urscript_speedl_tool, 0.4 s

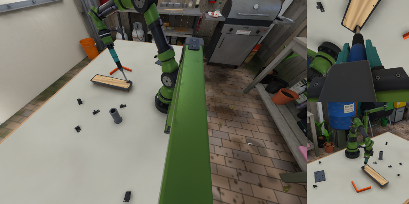R -238 340 617, 24 94 -25, -36 32 88, 34. Camera 540, 0 78 62, 100 0 0

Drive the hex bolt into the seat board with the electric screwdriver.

speedl(in_tool([-0.018, -0.039, 0.001, -0.21, 0.13, -0.01]), a=5)
rq_move(189)
